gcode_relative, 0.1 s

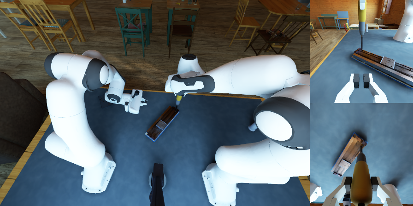R 478 -105 240, 0 1 -100, 3 -100 -1, 35. L 481 130 118, 0 -99 -15, -100 0 0, 8. Camera -87 7 904, 58 5 -81, 9 -100 0

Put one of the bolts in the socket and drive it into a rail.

T1 G91 G1 X-1.9 Y-0.1 Z0.0 A0.0 B0.0 C0.0 S0.0
T2 G91 G1 X0.0 Y0.0 Z0.0 A0.0 B0.0 C0.0 S8.9
